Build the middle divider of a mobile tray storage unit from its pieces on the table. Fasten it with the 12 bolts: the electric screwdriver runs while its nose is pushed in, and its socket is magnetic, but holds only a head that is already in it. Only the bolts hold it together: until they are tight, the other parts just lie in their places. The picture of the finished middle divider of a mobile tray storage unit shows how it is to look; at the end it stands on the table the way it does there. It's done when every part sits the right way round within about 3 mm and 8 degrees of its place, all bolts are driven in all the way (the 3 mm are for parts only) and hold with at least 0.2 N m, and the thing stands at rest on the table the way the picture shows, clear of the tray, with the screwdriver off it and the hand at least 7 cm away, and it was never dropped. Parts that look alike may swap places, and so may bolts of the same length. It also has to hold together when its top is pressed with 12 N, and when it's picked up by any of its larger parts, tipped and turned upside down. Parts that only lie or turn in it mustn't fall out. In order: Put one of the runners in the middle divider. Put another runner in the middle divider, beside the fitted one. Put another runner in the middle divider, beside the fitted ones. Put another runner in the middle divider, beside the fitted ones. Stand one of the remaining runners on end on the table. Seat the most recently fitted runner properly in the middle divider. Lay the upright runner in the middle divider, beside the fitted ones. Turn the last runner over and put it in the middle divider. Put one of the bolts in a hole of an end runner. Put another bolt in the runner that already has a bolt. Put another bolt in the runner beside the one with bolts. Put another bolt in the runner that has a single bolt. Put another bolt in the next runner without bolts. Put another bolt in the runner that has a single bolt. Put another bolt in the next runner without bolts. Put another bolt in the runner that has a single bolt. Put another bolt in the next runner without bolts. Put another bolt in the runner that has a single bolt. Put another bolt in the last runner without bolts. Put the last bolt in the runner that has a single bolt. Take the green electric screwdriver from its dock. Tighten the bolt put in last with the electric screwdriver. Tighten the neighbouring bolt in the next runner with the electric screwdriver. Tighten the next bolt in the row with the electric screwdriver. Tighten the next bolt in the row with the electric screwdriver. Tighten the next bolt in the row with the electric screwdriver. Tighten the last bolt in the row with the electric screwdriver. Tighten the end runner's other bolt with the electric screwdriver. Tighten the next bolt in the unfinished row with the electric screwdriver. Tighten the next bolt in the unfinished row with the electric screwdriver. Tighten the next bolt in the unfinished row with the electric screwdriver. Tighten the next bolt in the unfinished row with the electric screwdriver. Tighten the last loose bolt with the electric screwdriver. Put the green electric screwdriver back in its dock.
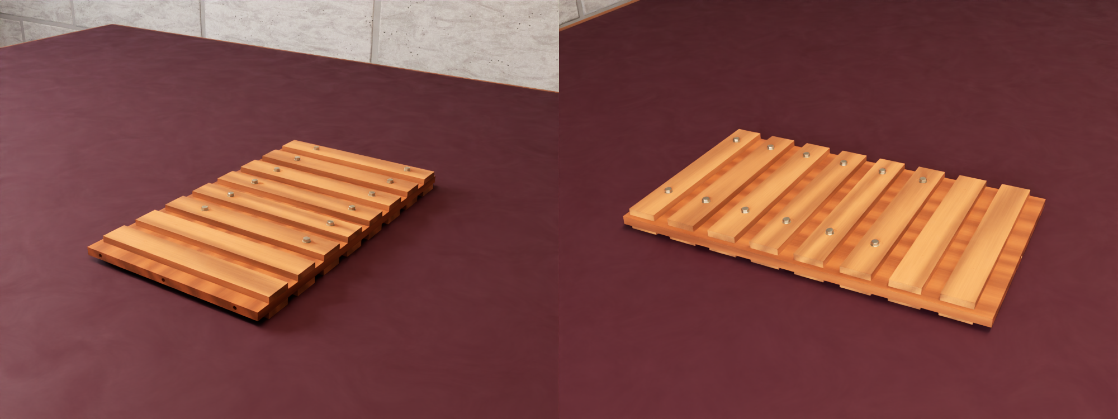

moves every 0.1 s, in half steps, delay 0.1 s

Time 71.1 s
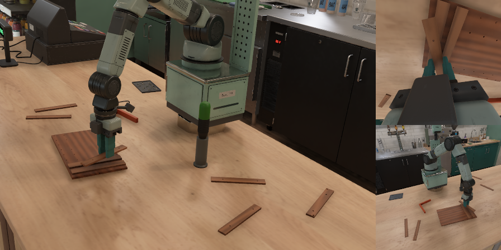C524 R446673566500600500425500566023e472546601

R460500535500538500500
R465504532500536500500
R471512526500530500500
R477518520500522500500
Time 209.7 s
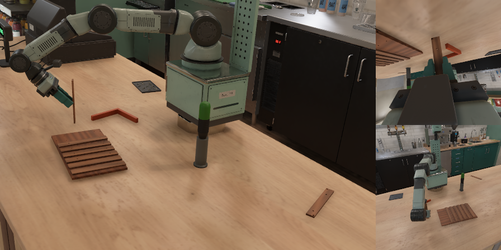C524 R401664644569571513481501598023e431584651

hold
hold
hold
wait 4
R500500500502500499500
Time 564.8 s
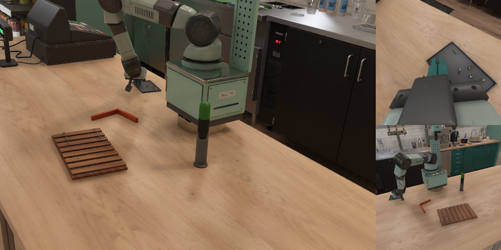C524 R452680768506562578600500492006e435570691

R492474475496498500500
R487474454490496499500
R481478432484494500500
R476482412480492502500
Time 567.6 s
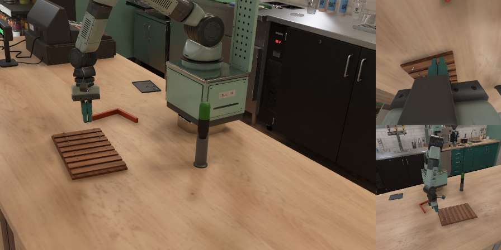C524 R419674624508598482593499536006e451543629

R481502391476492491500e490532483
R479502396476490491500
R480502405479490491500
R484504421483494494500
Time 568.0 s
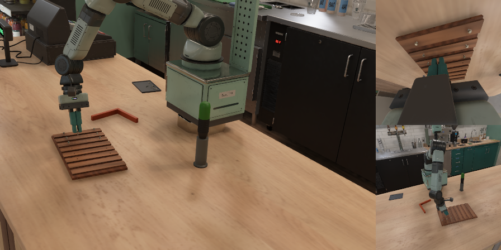C524 R414674601516593467591500542006e450549624

R491506441485496495500
R494508466
R494506482496498498500
R499504494
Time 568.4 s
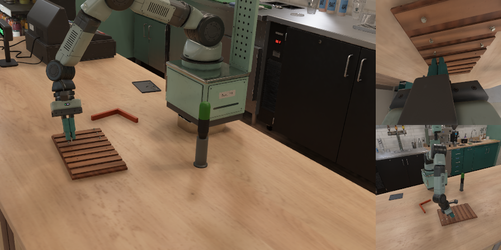C524 R413675591520590460589500545006e447555623

hold
R500500500
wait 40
R501502497
R501506495
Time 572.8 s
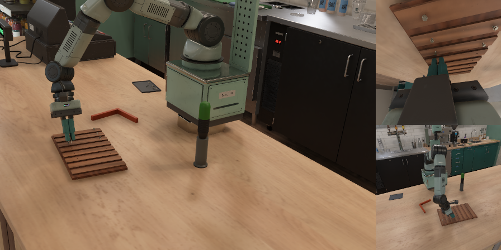C524 R412675590520589460589500545006e447556623

R502510492
R504514491
R504514491
R503512494
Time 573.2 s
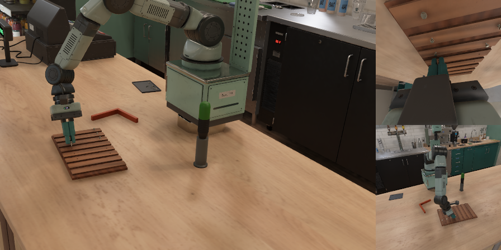C524 R413678589521589460589500545006e447558622

R502510496
R502508499
R500506500
hold
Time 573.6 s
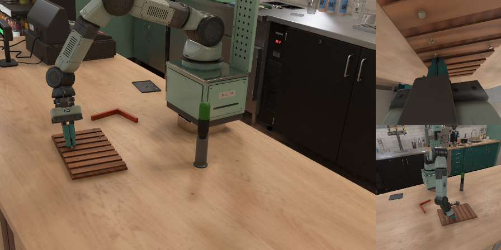C524 R413680588520589460589500545006e446560621

hold
hold
hold
hold
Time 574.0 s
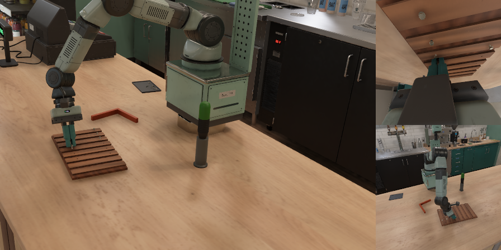C524 R413680588520589460589500545006e446560621

hold
hold
hold
hold
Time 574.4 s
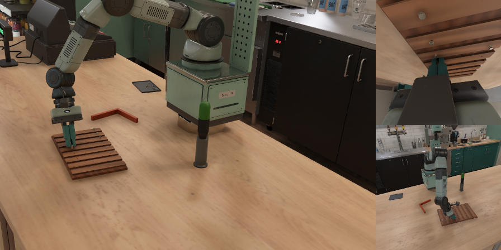C524 R413680588520589460589500545006e446560621

hold
hold
R499500498498500501514
R499502498498500501505
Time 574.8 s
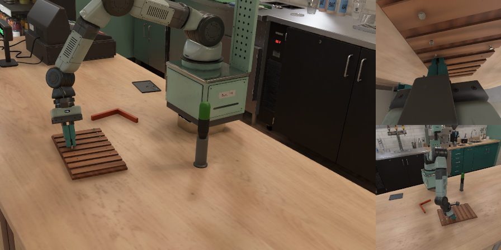C524 R413680588520589460589500545006e446560621

hold
hold
R500500500
hold
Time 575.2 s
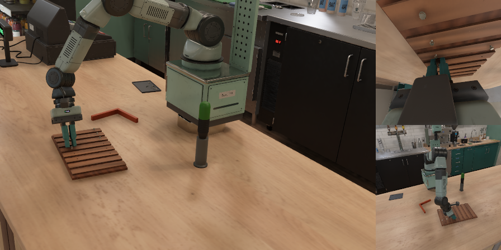C524 R413680588520589459589500545011e446560622

hold
hold
hold
hold
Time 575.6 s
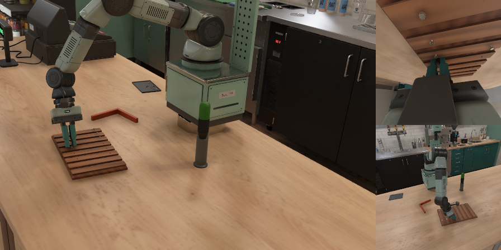C524 R413680588520589459589500545011e446560622

hold
hold
hold
hold
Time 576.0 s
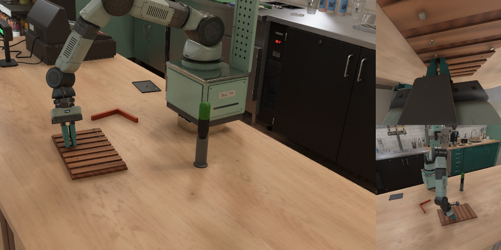C524 R413680588520589459589500545011e446560622

hold
hold
hold
hold
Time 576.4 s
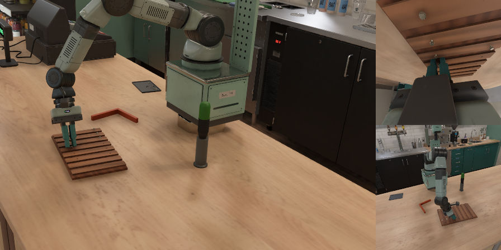C524 R413680588520589459589500545011e446560622

hold
hold
hold
hold
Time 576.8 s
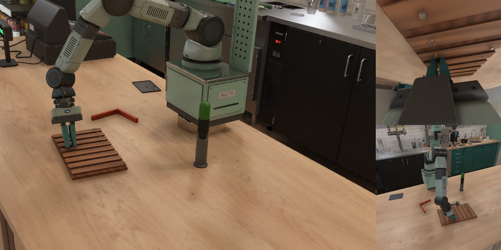C524 R413680588520589459589500545011e446560622

hold
hold
hold
hold
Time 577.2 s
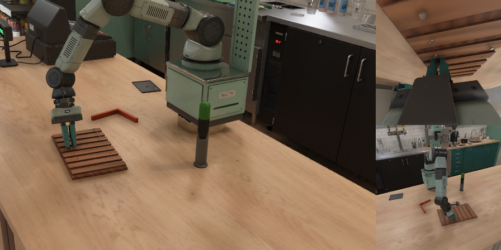C524 R413680588520589459589500545011e446560622

hold
hold
hold
hold
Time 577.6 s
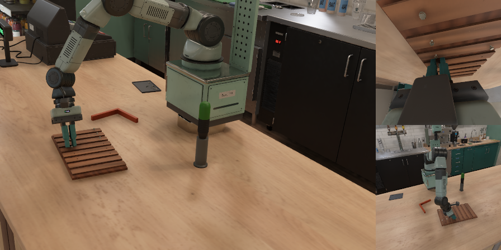C524 R413680588520589459589500545011e446560622

hold
hold
hold
hold
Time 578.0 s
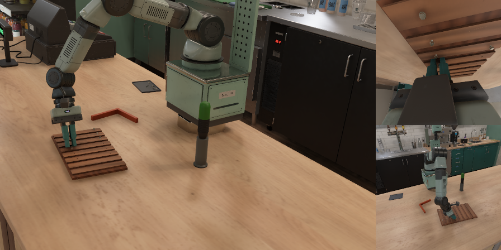C524 R413680588520589459589500545011e446560622

hold
hold
hold
hold
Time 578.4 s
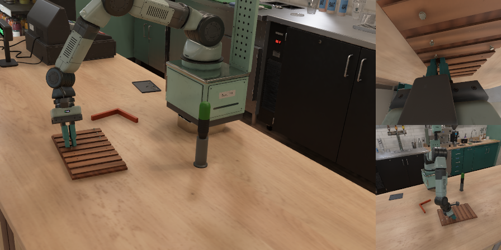C524 R413680588520589459589500545011e446560622

hold
hold
hold
hold
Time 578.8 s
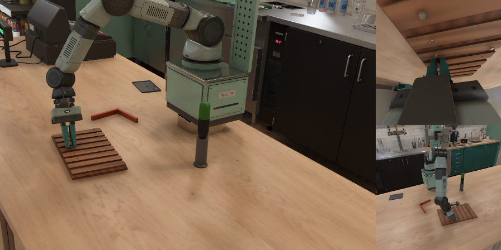C524 R413680588520589459589500545011e446560622

hold
hold
hold
hold
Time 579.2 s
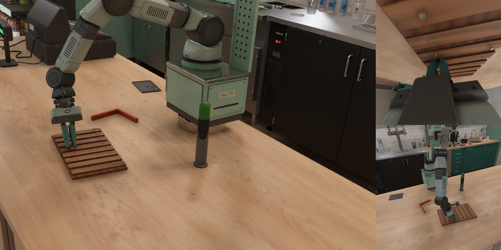C524 R413680588520589459589500545011e446560622

hold
hold
hold
hold
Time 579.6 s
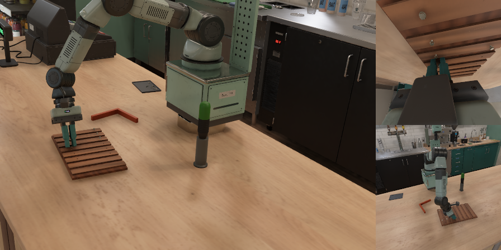C524 R413680588520589459589500545011e446560622

hold
hold
hold
hold
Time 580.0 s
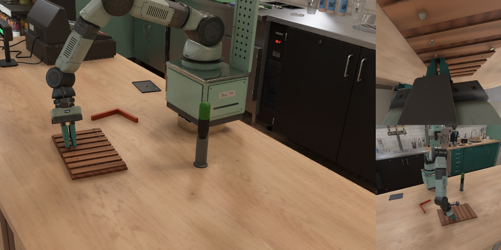C524 R413680588520589459589500545011e446560622

hold
hold
hold
hold
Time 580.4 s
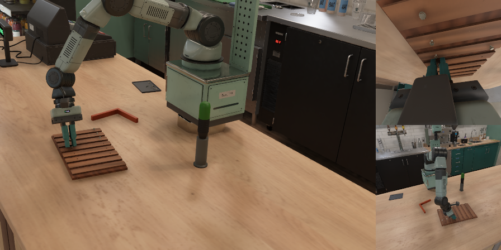C524 R413680588520589459589500545011e446560622

hold
hold
hold
hold
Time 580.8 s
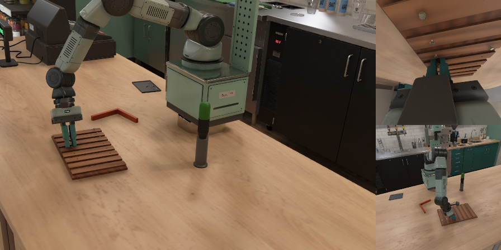C524 R413680588520589459589500545011e446560622

hold
hold
hold
hold
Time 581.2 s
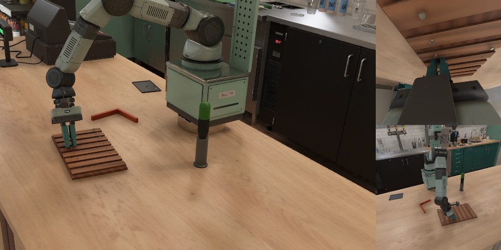C524 R413680588520589459589500545011e446560622

hold
hold
hold
hold
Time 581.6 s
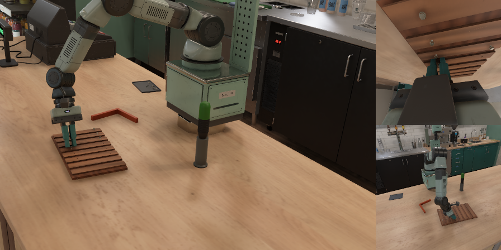C524 R413680588520589459589500545011e446560622

hold
hold
hold
hold
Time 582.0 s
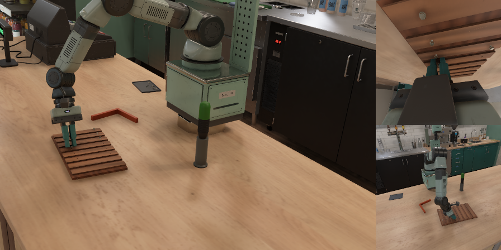C524 R413680588520589459589500545011e446560622

hold
hold
hold
hold
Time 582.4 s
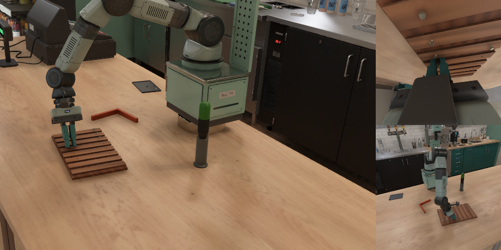C524 R413680588520589459589500545011e446560622

hold
R500498500
R500492500
R500486504
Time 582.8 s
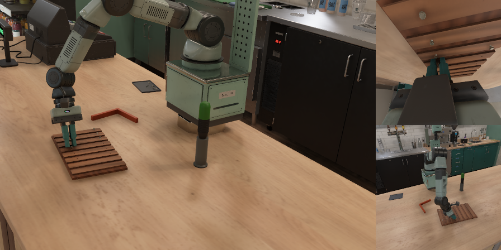C524 R413680588520589459589500545011e446560622

R499480514503500501500
R499476531506500503500
R501476550509500504500
R503482572513500506500
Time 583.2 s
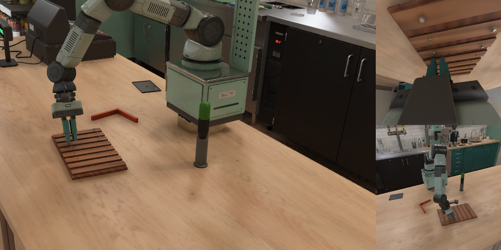C524 R413675592519591462589500545011e447556623

R504490595516500507500
R505494608517500509500e507470519
R506496617518500508500
R508498618519500510500
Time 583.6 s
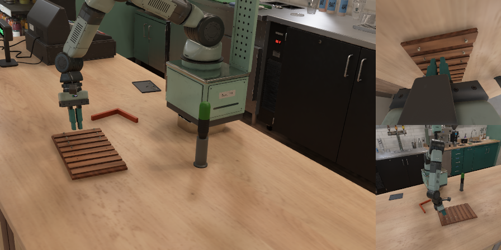C524 R414673612514595472589501545011e449549627

R509500619519500510500
R512502616519500510500
R514502619521500509500
R515502616519500510500
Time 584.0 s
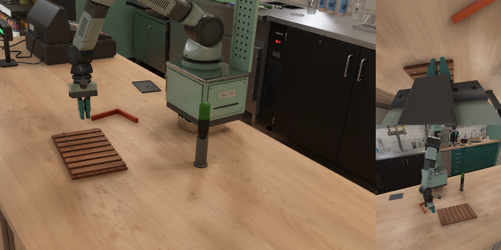C524 R416673636507599485589501545011e449544633

R514500619519500510500
R515498616519500510500
R516498611519500510500
R518500614519500510500
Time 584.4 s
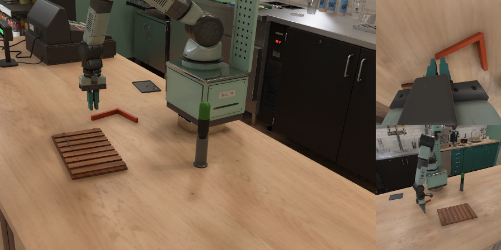C524 R419673660500600498589501545011e448540642

R523500619521500509500
R526500617521500509503
R528496611519500510500
R530494612519500510497
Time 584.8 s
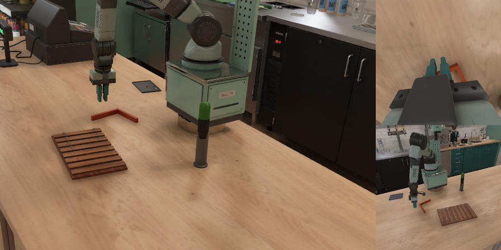C524 R424673684494599512589500545014e446538657

R530494607519500510500
R533494608519500510500
R539498607519500510506
R544500607519500510514
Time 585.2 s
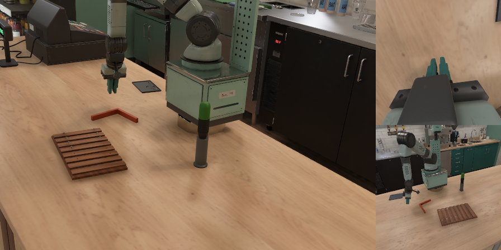C524 R430672706487596526589500545010e449535681

R545500606518500511500
R544496607518500511500
R544496604519502510492e539512584
R549496608519502510500
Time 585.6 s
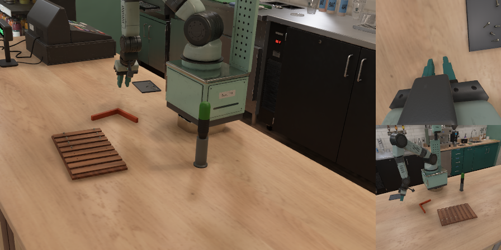C524 R439672728480590538589501545024e456537702

R550494605519500510500
R551490604519500510500
R554490601518500508500
R554494601518500508500
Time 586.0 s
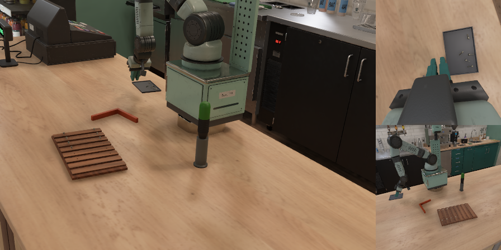C524 R450670750475583550589500545010e465539717

R551498600519500510500
R544502588517500509500e550528559
R541506574514500508500
R530508552510500506500
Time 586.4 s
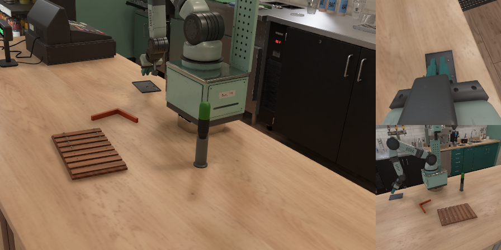C524 R460670769470575559589500545010e475544730

R518510531
R508506514503500501500
R503504505
hold
